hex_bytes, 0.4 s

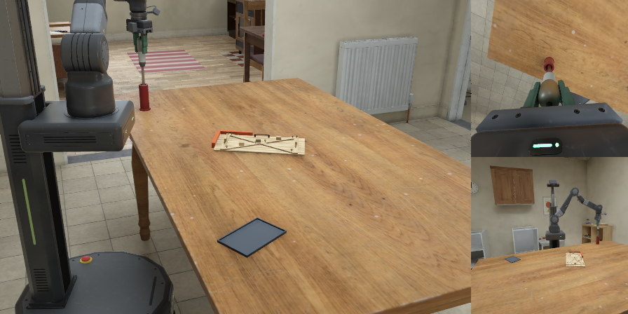R -384 405 2063, 0 100 1, 76 1 -65, 35. Base. Camera 1420, 0 39 92, 100 0 0

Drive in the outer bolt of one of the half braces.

7A398055C800800800FCA800800800
